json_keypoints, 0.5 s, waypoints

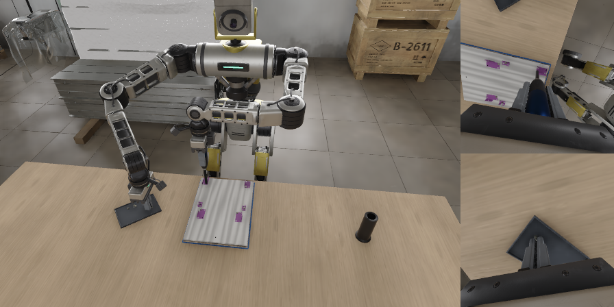R 495 -259 775, 0 0 -100, 100 1 0, 3. L 359 -74 902, 0 1 -100, -100 -4 0, 31. Base. Camera 1140 176 1590, -76 -15 -63, -17 99 -3
{"right": {"points": [495.6, -259.2, 895.1, 483.9, -259.6, 775.1, 506.5, -259.3, 775.0]}, "left": {"points": [359.3, -74.2, 1022.5, 334.0, -74.6, 902.5, 384.6, -72.7, 902.5]}, "base": [0.0, 0.0, 0.000]}

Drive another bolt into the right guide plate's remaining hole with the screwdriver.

{"right": {"points": [492.6, -249.4, 940.8, 487.4, -219.0, 824.1, 513.0, -220.1, 825.5]}, "left": {"points": [359.9, -74.3, 1013.2, 349.6, -74.5, 893.2, 369.9, -73.7, 893.2]}, "base": [-0.1, 0.0, 0.000]}
